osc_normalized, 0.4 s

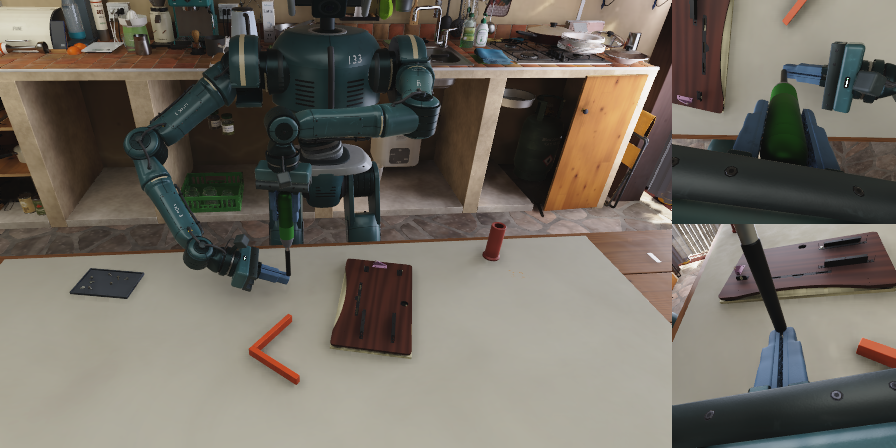R 423 -134 823, 1 92 -40, 100 -1 0, 2. L 423 -123 1003, 0 0 -100, -21 -98 0, 33. Base. Camera 1277 -111 1543, -83 10 -55, 10 99 2

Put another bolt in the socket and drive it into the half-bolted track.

[0.000, 0.000, 0.000, 0.001, -0.006, 0.000, 0.79, -0.001, 0.003, 0.001, 0.000, 0.000, 0.000, 1.00, 0.000, 0.000, 0.000]
